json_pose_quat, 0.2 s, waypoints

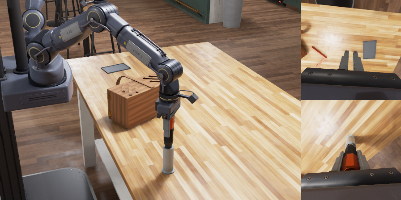R 405 -668 929, 0 0 -100, -66 -75 0, 32. L 393 230 1048, 1 0 -100, 0 100 0, 11. Base. Camera -83 -1859 1673, 30 85 -44, 94 -34 -1
{"right": {"position": [0.405, -0.668, 0.929], "rotation": [0.000, 0.936, -0.353, 0.000], "gripper": 0.032}, "left": {"position": [0.393, 0.230, 1.048], "rotation": [0.004, -0.002, 1.000, -0.001], "gripper": 0.011}, "base": [0.000, 0.000, 0.000]}

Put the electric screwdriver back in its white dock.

{"right": {"position": [0.407, -0.668, 0.921], "gripper": 0.062}, "left": {"position": [0.393, 0.230, 1.047], "rotation": [0.004, -0.004, 1.000, -0.003]}}
